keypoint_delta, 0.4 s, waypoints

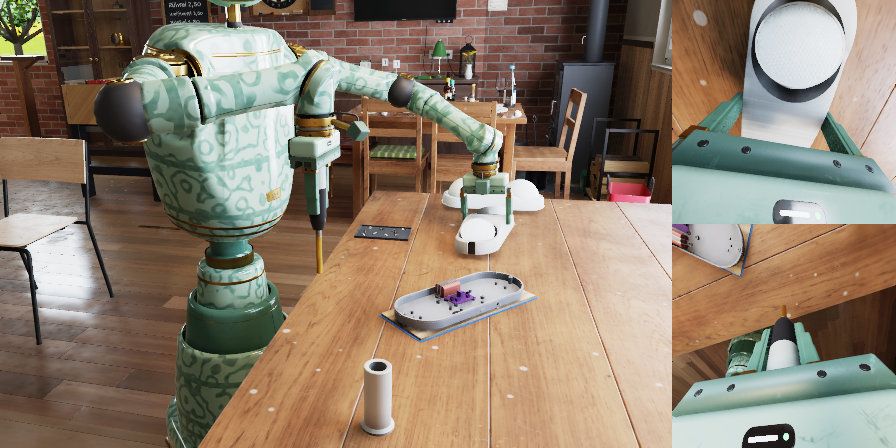R -37 285 946, 0 100 0, -35 0 -94, 30. L 392 486 1451, 8 100 -4, 89 -9 -45, 103. Base. Camera 542, -1 32 95, 100 2 0

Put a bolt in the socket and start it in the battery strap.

R499499499490500474511500530 L500502500492500504509499495 B500500500
